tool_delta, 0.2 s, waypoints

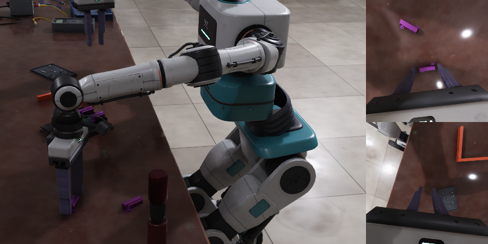R -282 631 2006, -1 100 1, -88 0 -47, 32. L -226 739 1163, 0 100 0, -16 0 -99, 72. Base. Camera 758, 2 42 91, 100 -4 0

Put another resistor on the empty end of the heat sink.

R501500500 L500500502500500499466 B500500500
